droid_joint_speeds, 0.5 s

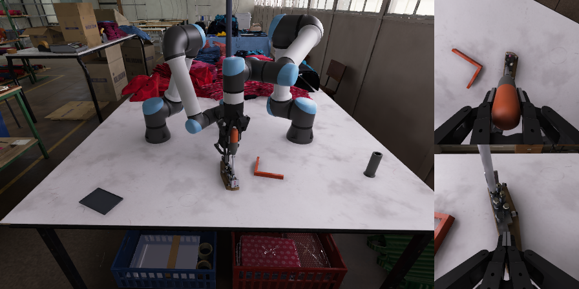R joints 55 26 134 188 125 -133, 348 -10 51, 69 0 -73, -1 -100 0, 0. L joints 32 10 96 106 91 55, 457 16 231, 1 2 -100, 38 -93 -2, 35. Camera 1267 -17 686, -85 -3 -52, -3 100 -1

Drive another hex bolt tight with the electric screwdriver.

[0.00, 0.00, 0.00, 0.00, 0.00, 0.00, 1.00, 0.00, 0.01, 0.02, 0.04, 0.00, 0.00, 0.70]
